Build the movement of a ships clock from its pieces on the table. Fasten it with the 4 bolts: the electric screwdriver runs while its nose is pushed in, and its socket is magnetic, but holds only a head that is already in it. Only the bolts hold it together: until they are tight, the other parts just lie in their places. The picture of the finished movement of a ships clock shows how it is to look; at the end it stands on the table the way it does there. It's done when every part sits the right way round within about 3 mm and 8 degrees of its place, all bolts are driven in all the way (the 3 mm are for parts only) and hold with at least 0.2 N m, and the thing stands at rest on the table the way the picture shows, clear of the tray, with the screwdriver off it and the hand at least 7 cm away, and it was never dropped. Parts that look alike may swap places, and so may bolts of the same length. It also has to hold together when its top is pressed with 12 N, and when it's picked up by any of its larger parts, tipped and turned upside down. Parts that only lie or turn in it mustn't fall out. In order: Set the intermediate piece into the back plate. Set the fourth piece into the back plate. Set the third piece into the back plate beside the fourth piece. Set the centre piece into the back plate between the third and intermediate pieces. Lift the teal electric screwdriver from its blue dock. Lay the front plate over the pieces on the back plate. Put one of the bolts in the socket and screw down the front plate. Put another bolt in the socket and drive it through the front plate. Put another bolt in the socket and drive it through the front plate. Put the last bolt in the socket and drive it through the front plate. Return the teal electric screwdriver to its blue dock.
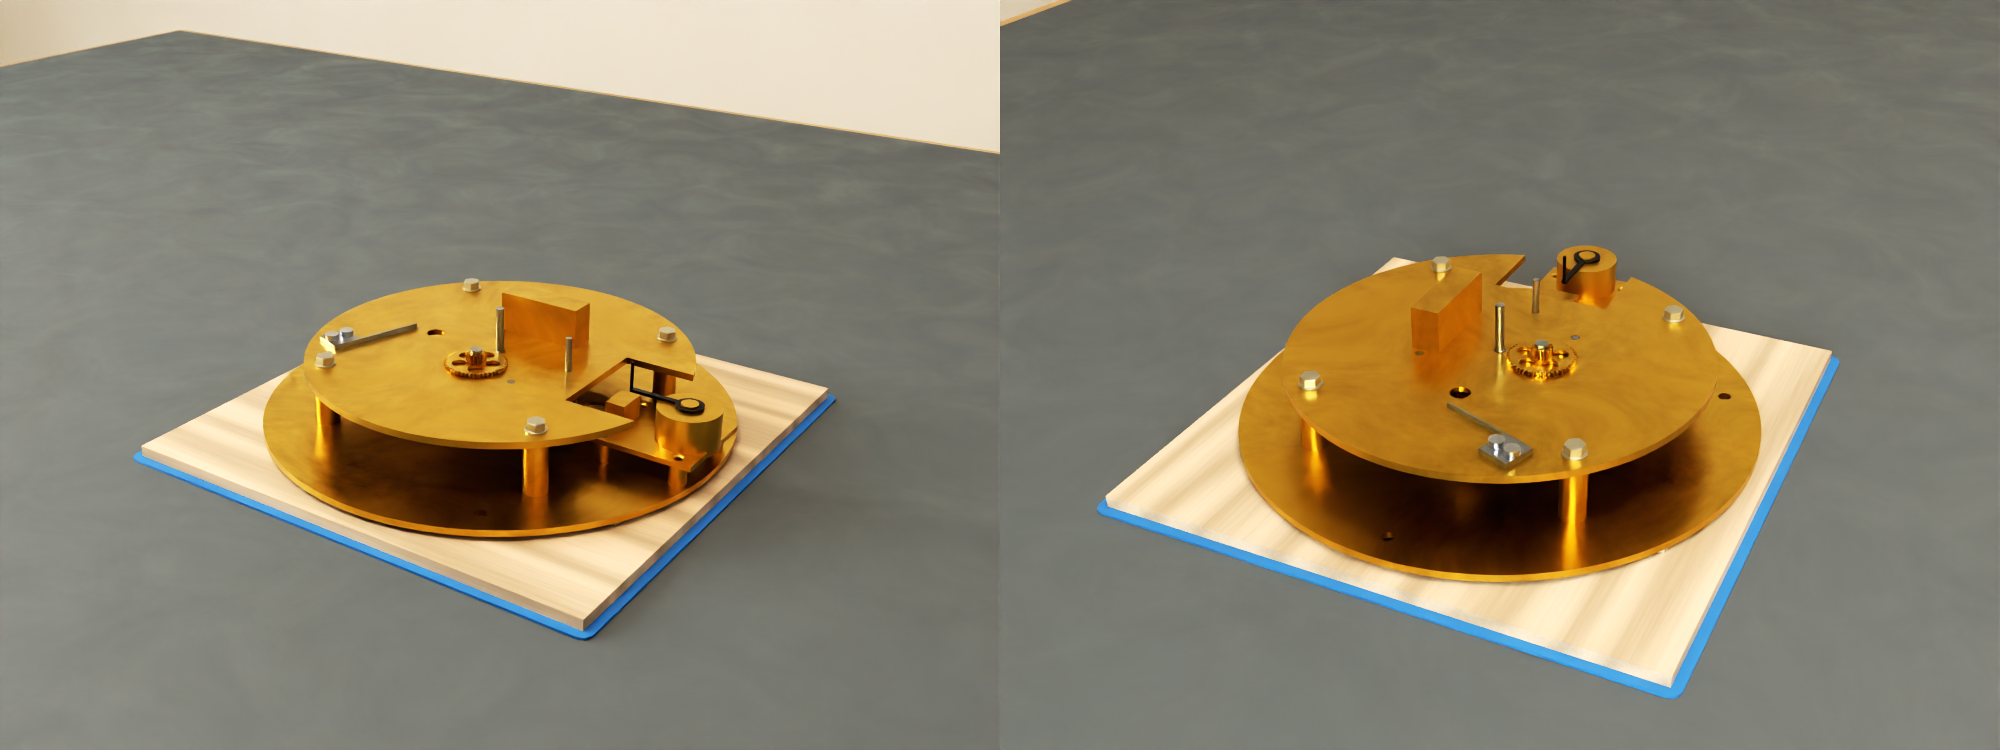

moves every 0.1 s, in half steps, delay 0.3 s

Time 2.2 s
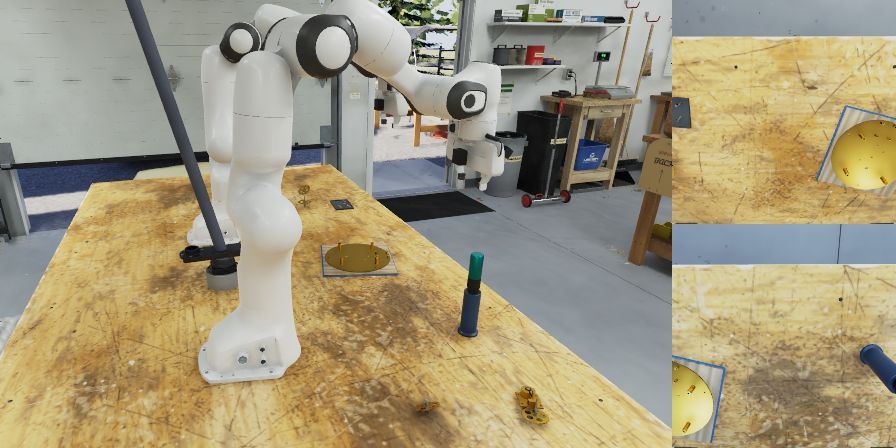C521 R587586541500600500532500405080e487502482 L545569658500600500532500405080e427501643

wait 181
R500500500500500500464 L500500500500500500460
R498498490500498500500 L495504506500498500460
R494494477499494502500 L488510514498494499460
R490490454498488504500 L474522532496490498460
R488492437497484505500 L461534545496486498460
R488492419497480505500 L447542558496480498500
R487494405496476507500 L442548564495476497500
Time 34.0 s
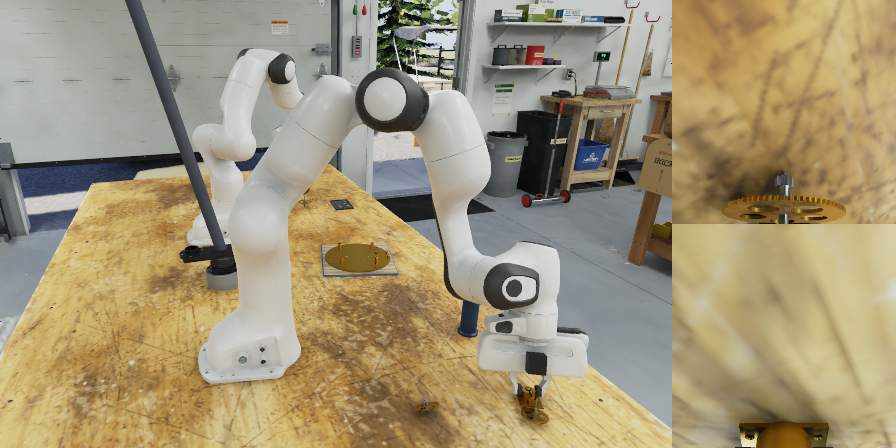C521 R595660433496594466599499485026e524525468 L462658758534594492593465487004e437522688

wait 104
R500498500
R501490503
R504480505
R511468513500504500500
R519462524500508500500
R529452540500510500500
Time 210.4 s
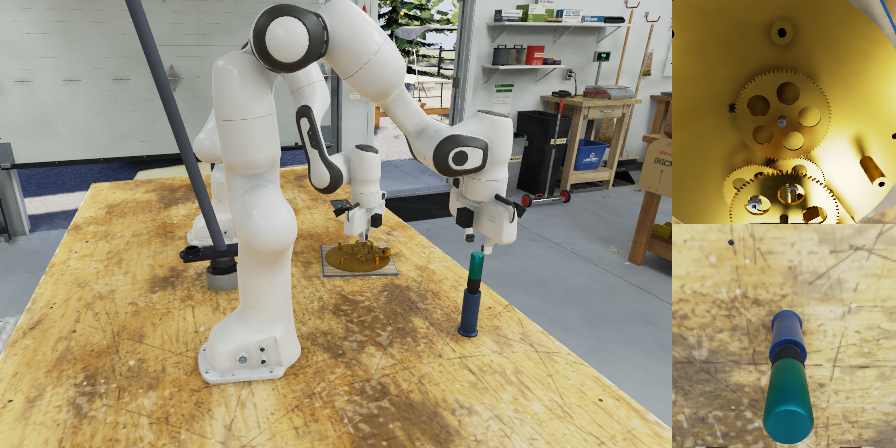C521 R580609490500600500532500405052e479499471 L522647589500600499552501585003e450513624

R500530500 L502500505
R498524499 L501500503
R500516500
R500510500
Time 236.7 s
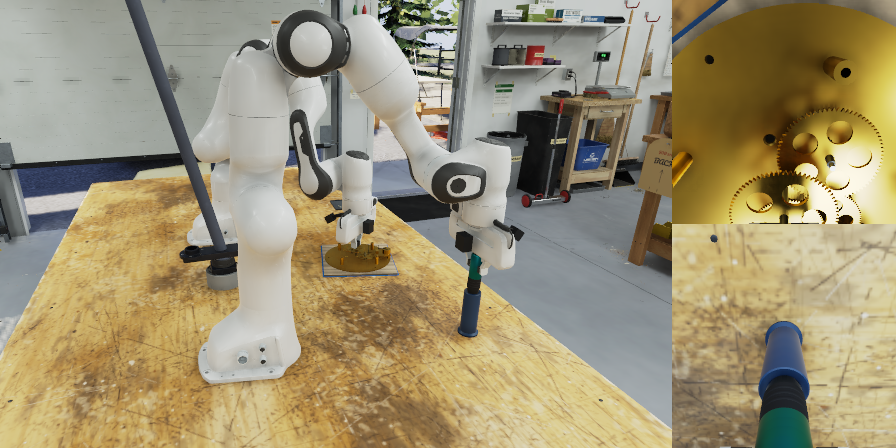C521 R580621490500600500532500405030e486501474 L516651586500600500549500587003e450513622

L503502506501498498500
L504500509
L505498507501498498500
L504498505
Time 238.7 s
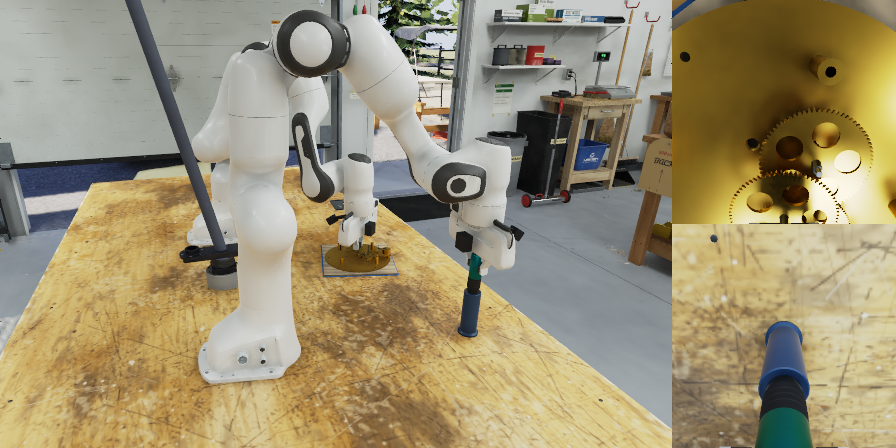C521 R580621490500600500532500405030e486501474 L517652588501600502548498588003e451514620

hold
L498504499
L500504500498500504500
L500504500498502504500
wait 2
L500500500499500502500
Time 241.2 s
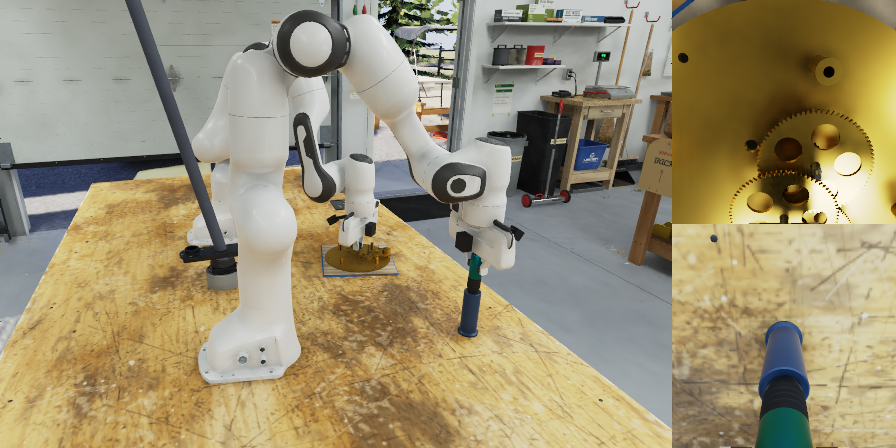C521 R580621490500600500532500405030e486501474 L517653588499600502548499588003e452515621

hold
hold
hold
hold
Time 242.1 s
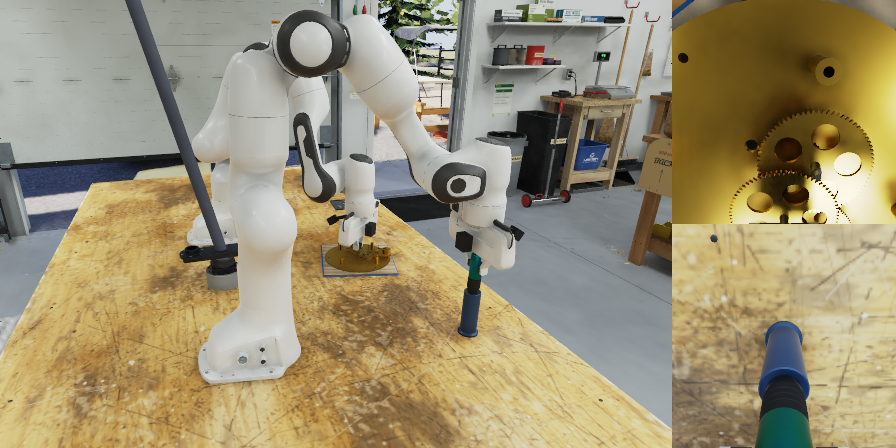C521 R580621490500600500532500405030e486501474 L517653588499600502548499588003e452515621

hold
hold
hold
hold
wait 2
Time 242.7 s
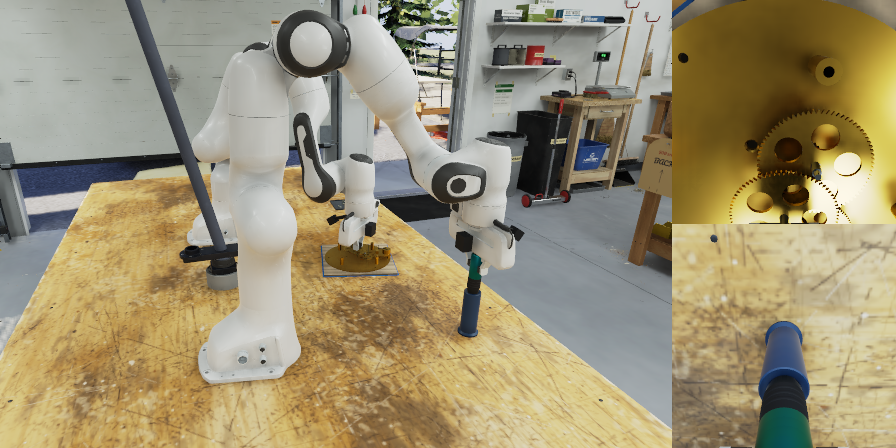C521 R580621490500600500532500405030e486501474 L517653588499600502548499588003e452515621

hold
hold
hold
hold
hold
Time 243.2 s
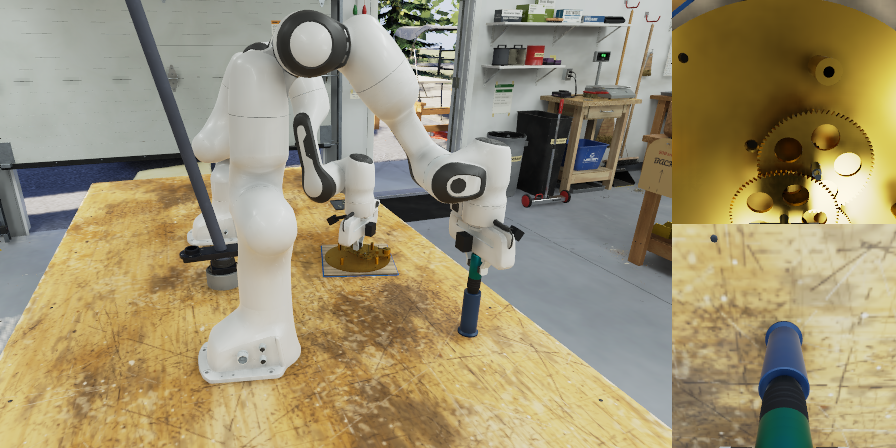C521 R580621490500600500532500405030e486501474 L517653588499600502548499588003e452515621

hold
hold
hold
hold
hold
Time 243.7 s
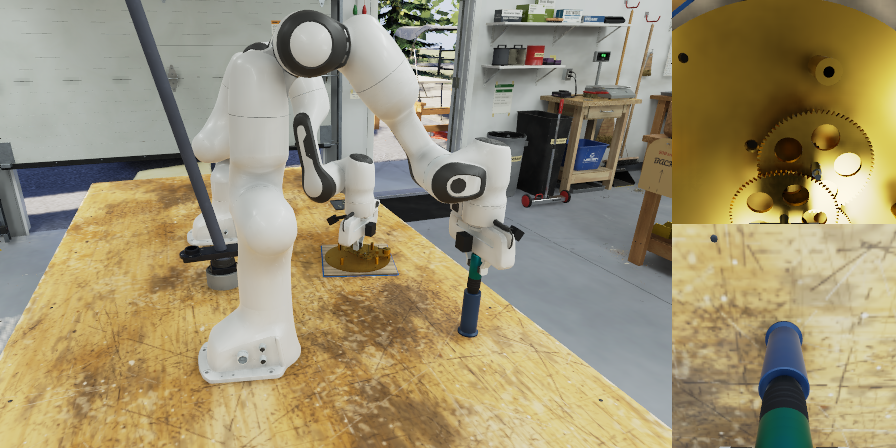C521 R580621490500600500532500405030e486501474 L517653588499600502548499588003e452515621

hold
hold
hold
hold
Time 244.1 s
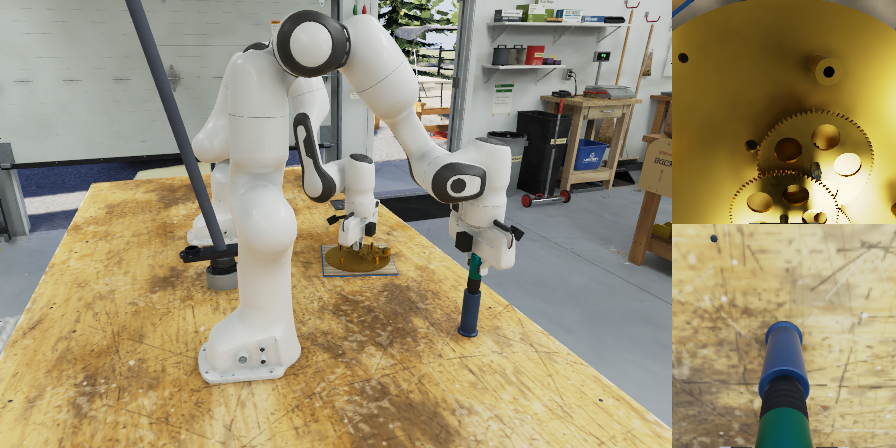C521 R580621490500600500532500405030e486501474 L517653588499600502548499588003e452515621

hold
hold
hold
hold
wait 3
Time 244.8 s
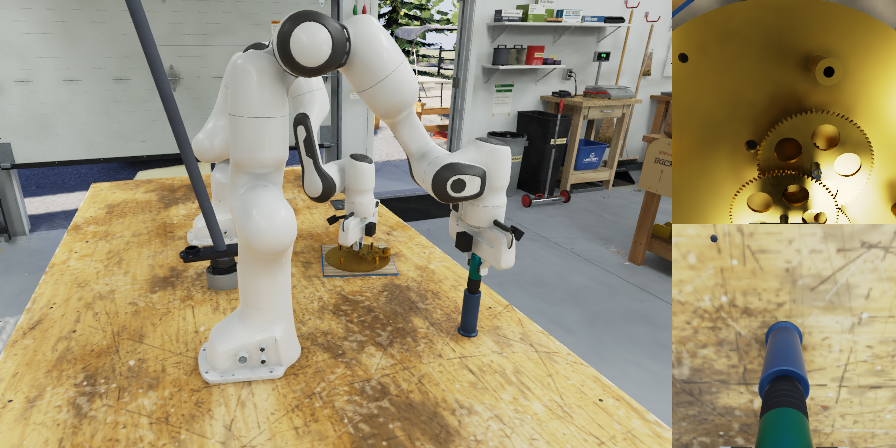C521 R580621490500600500532500405030e486501474 L517653588499600502548499588003e452515621

hold
hold
hold
hold
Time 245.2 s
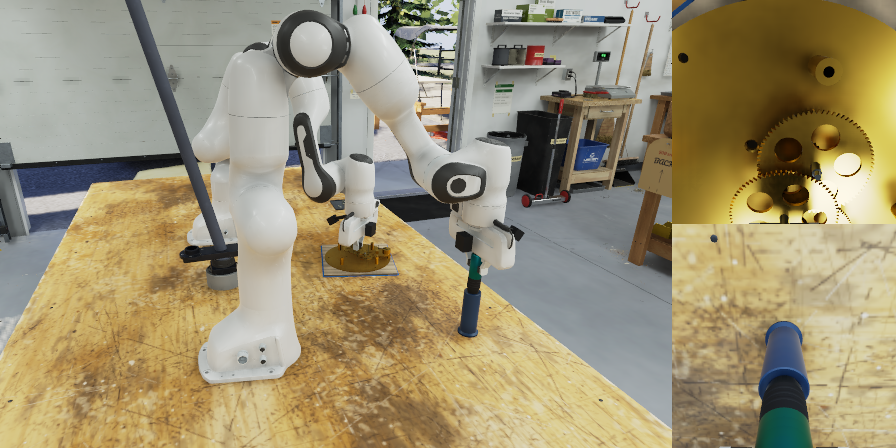C521 R580621490500600500532500405030e486501474 L517653588499600502548499588003e452515621

hold
hold
hold
hold
hold
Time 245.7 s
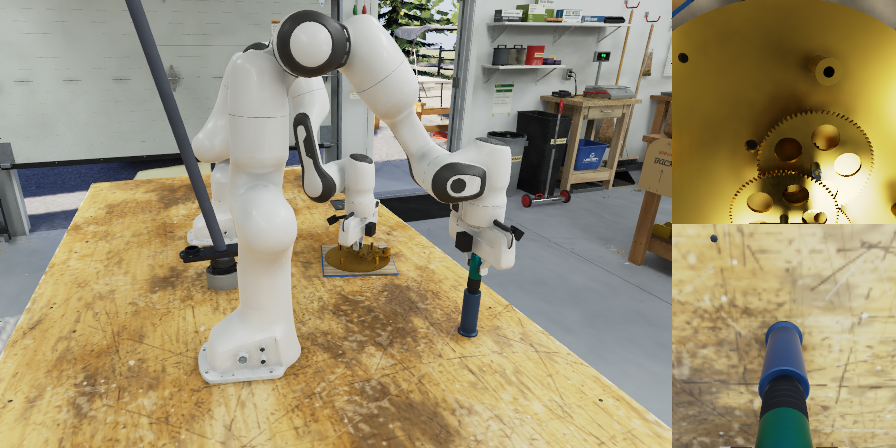C521 R580621490500600500532500405030e486501474 L517653588499600502548499588003e452515621

hold
hold
hold
hold
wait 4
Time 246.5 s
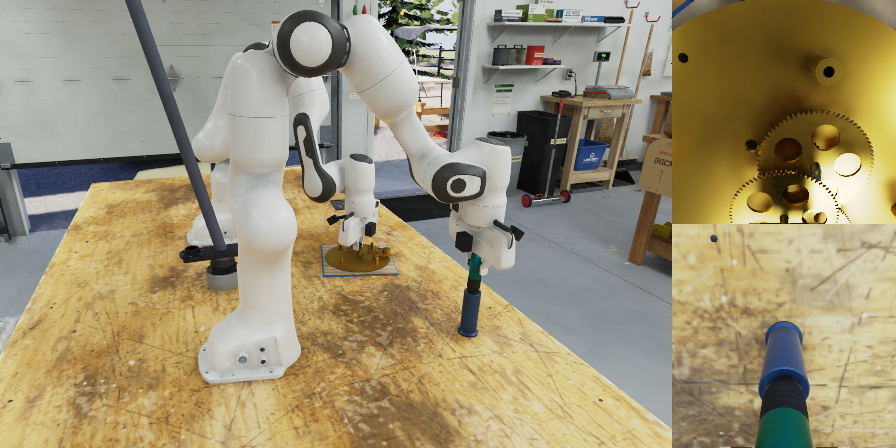C521 R580621490500600500532500405030e486501474 L517653588499600502548499588003e452515621

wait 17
L498500499500500500509
hold
hold
hold
L500500500500500500514
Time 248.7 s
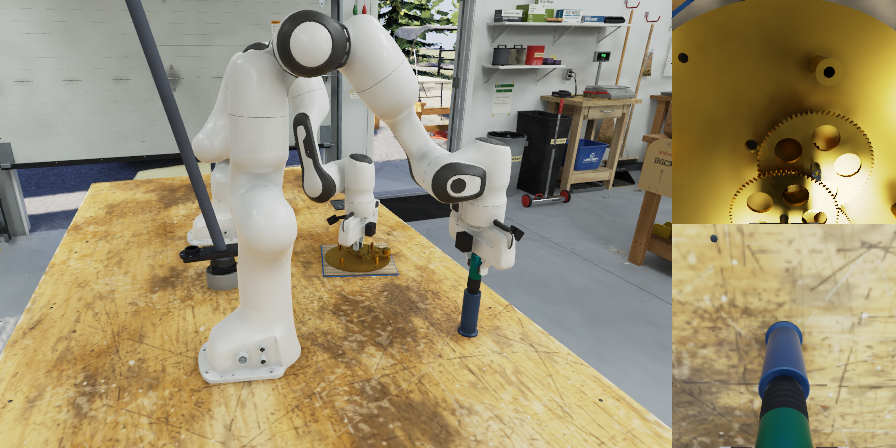C521 R580621490500600500532500405030e486501474 L517653588499600502548499588003e451515621

L500500500500500500504
L500500500500500500493
hold
hold
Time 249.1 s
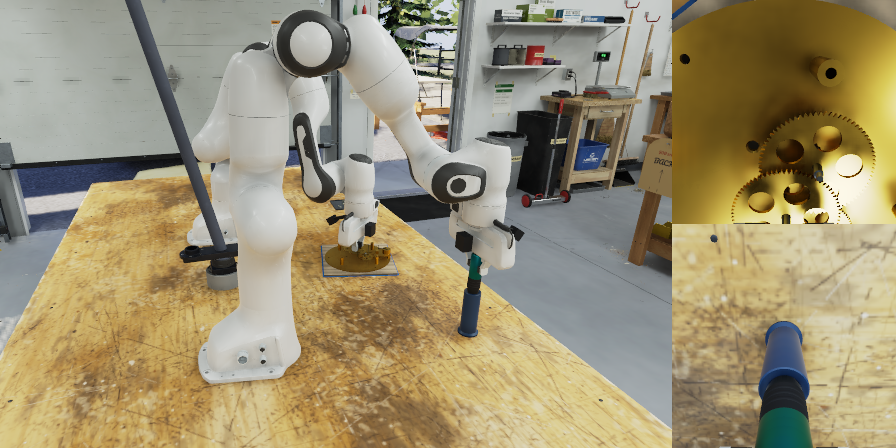C521 R580621490500600500532500405030e486501474 L517653588499600502548499588017e451515621

hold
L502498501
L502494501
L500486500500500500506
L498478499
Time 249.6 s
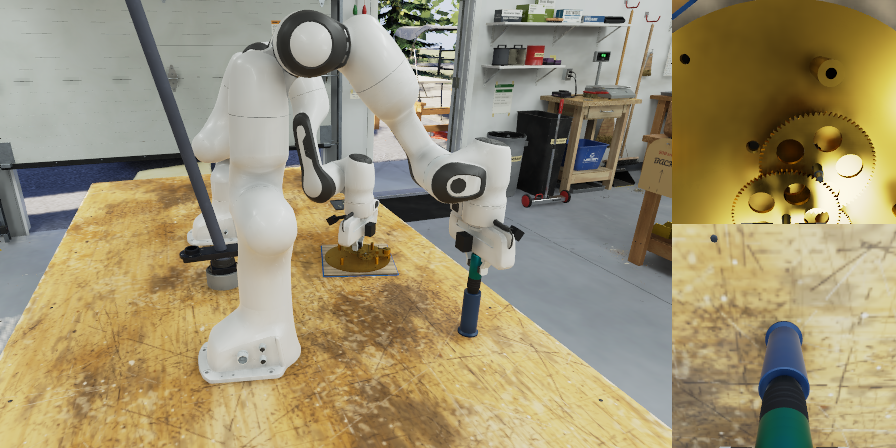C521 R580621490500600500532500405030e486501474 L517653588499600502548499588010e451515621

L500470500
L502464501
L502466501
L500474500
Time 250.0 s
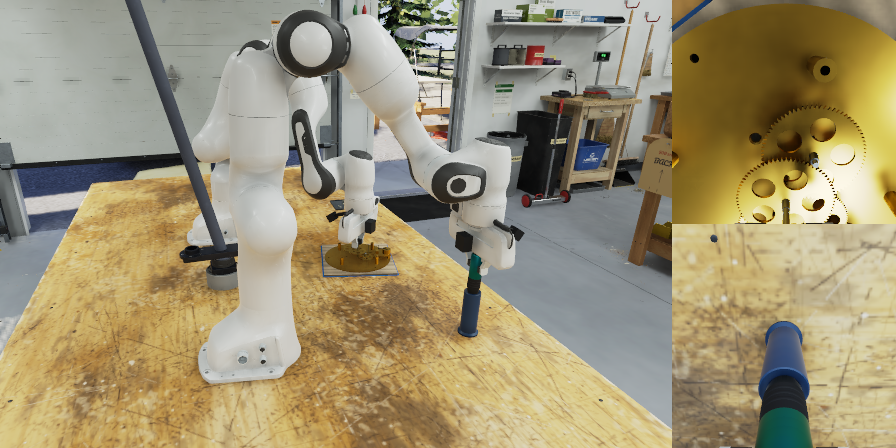C521 R580621490500600500532500405030e486501474 L517648588499600502548499588016e448512622

L498486499
L500494500
hold
hold
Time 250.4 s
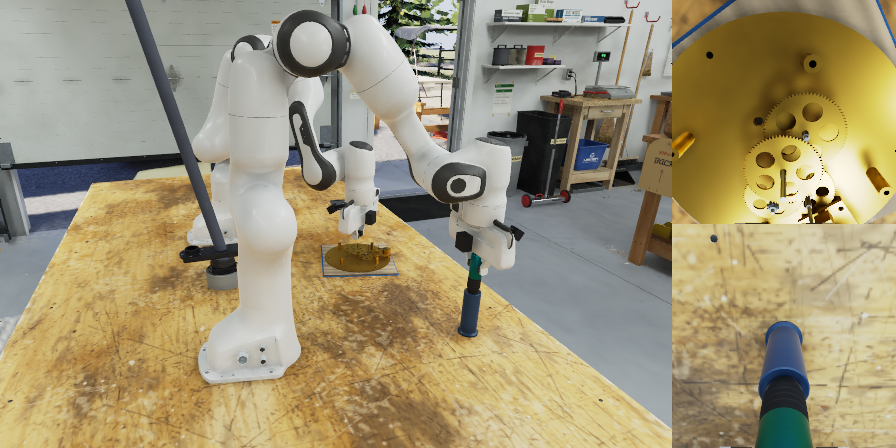C521 R580621490500600500532500405030e486501474 L517643588499600502548499588016e445510624

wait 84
L499500502500500500518
L499500511500496500500
L498500526500490500500
L498502546500482500500
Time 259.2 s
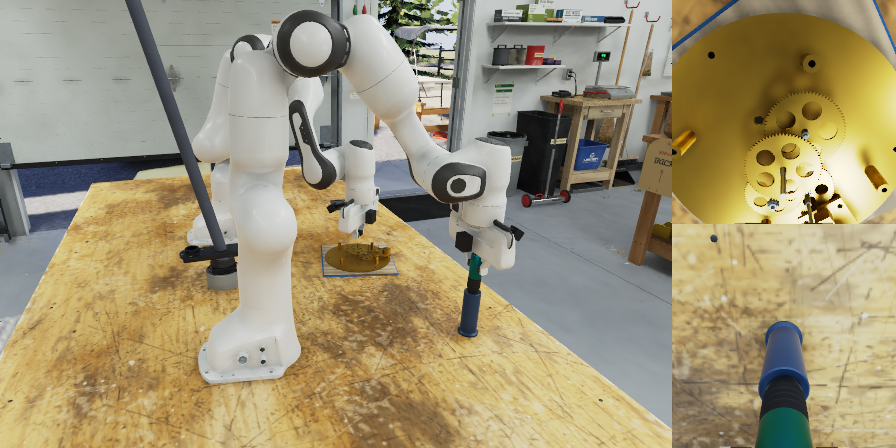C521 R580621490500600500532500405030e486501474 L517643588499600502548499588016e445510624

L498502564500476500500
L497502584500470500500
L496502597500466500500
L495502604500466500500
